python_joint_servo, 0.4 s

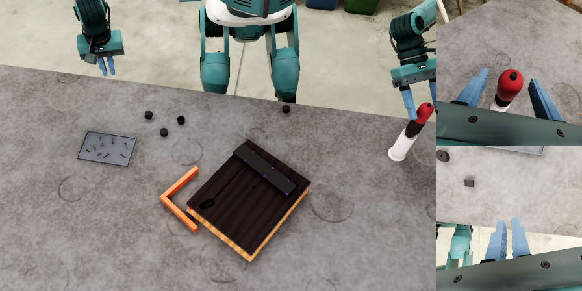R joints 54 102 -41 118 -77 98 14, 302 -453 914, 0 0 -100, 10 -100 0, 10. L joints 79 68 -67 119 -137 76 62, 551 337 964, 80 18 -57, 21 -98 -1, 62. Torso joints 258. Base. Camera 1158 -234 1830, -54 5 -84, 9 100 0
right.servo_j([0.939, 1.787, -0.723, 2.060, -1.353, 1.706, 0.246])
right.gripper.move(0.010)
left.servo_j([1.374, 1.189, -1.168, 2.073, -2.384, 1.322, 1.089])
left.gripper.move(0.062)
torso.move(0.258)
base.move(0.000, 0.000, 0.000)

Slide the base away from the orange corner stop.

left.servo_j([1.423, 1.228, -1.117, 2.188, -2.308, 1.431, 1.108])
